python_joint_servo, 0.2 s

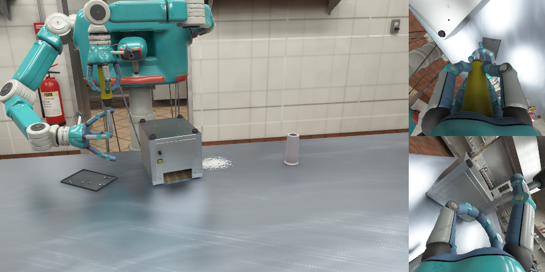R joints 31 34 -45 75 142 -55 -25, 449 -70 894, 1 100 -4, 98 -1 20, 0, tips 0 -5 111, 76 0 122, 0 5 111, -76 0 122. L joints 98 10 -75 66 -84 90 93, 449 -71 1042, -1 0 -100, 95 31 0, 25, tips 0 19 122, 19 0 123, 0 -20 122, -19 0 123. Torso joints 488. Base. Camera 1456 86 1229, -93 13 -33, 14 99 -2
right.servo_j([0.535, 0.586, -0.791, 1.309, 2.472, -0.962, -0.440])
right.gripper.move(0.000)
right.move_thumb(0.000, -0.005, 0.111)
right.move_index(0.076, 0.000, 0.122)
right.move_middle(0.000, 0.005, 0.111)
right.move_ring(-0.076, 0.000, 0.122)
left.servo_j([1.717, 0.183, -1.302, 1.156, -1.468, 1.571, 1.623])
left.gripper.move(0.025)
left.move_thumb(0.000, 0.019, 0.122)
left.move_index(0.019, 0.000, 0.123)
left.move_middle(0.000, -0.020, 0.122)
left.move_ring(-0.019, 0.000, 0.123)
torso.move(0.488)
base.move(0.000, 0.000, 0.000)

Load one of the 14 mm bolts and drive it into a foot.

right.servo_j([0.536, 0.588, -0.792, 1.311, 2.472, -0.961, -0.438])
right.move_thumb(0.000, -0.007, 0.111)
right.move_index(0.075, 0.000, 0.122)
right.move_middle(0.000, 0.007, 0.111)
left.gripper.move(0.010)
left.move_thumb(-0.001, -0.007, 0.105)
left.move_index(-0.019, -0.002, 0.093)
left.move_middle(-0.004, 0.017, 0.094)
left.move_ring(0.020, -0.002, 0.092)
